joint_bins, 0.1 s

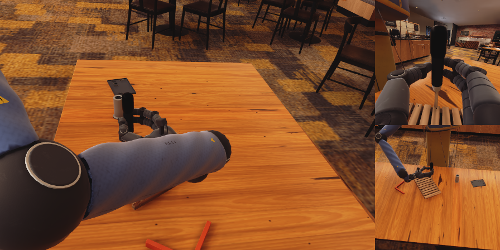R joints 32 59 -60 87 -66 64 89, 539 -270 182, -27 96 0, 96 27 0, 23, tips 0 -23 176, 15 22 178, -15 23 178. Torso joints 865. Base. Camera 275 -962 708, 46 67 -58, 86 -50 10

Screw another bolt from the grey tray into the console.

129 127 127 127 127 128 127 14 128 128 128 128 128 128 128 128 128 128 128 128 128
